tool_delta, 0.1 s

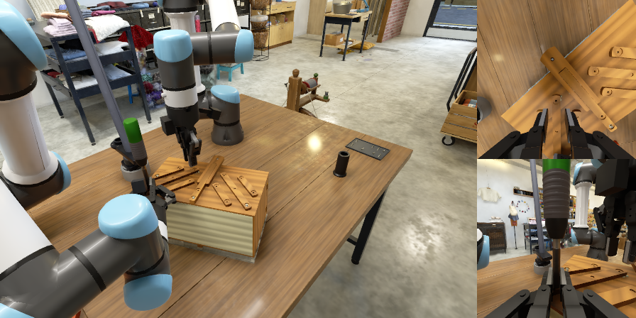R -236 429 512, -27 0 96, 96 -1 27, 8. L -139 392 592, 0 100 0, 53 0 -85, 25. Camera 619, -1 57 82, 100 3 0

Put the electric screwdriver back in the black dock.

R500500500500500501497 L500501462500500497504
